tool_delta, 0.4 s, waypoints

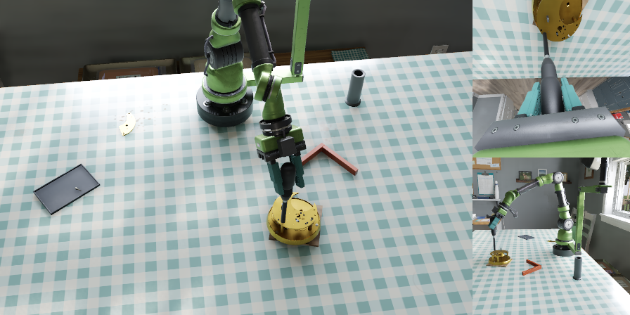R 111 991 764, 22 82 -53, 92 0 39, 39. Camera 1974, 0 76 65, 100 0 0

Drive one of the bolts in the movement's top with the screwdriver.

R501500500500500500490
